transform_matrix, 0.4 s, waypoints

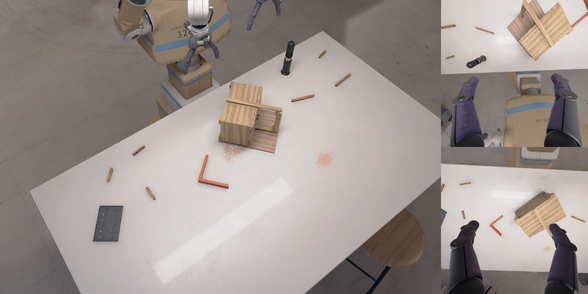R 377 -162 1170, 0 0 -100, 0 100 0, 126, tips 0 -73 146, 0 72 147. L 373 141 1223, 3 -1 -100, 0 -100 1, 126, tips 0 75 146, 0 -74 147. Base. Camera 1227 -703 2135, -44 33 -84, 59 81 0
right matrix: -1.000 -0.003 0.003 0.377 -0.003 1.000 -0.002 -0.162 -0.003 -0.002 -1.000 1.170; gripper: 0.126; thumb: 0.000 -0.073 0.146; index: 0.000 0.072 0.147
left matrix: 0.999 0.001 0.035 0.373 0.001 -1.000 -0.006 0.141 0.035 0.007 -0.999 1.223; gripper: 0.126; thumb: 0.000 0.075 0.146; index: 0.000 -0.074 0.147
base: 0.000 0.000 0.000

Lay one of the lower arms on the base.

right matrix: -0.998 0.067 0.002 0.392 0.067 0.998 0.000 -0.196 -0.001 0.000 -1.000 1.128; gripper: 0.095; thumb: 0.000 -0.057 0.146; index: 0.000 0.052 0.147
left matrix: 0.999 0.001 0.035 0.373 0.001 -1.000 -0.007 0.141 0.035 0.007 -0.999 1.223
